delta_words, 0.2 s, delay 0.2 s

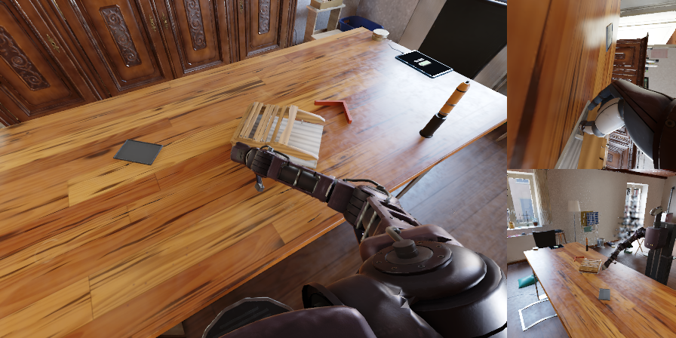R -30 588 497, 20 71 68, -96 0 29, 13, tips 13 22 105, 13 57 105, 5 37 62, -8 34 55, -17 33 50. Base. Head -24 53. Camera 621, 0 80 60, 100 0 0

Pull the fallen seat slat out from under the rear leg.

R right 3 down 5 away 12 close 2t501501500i500498500m500500500r499500500l499500500
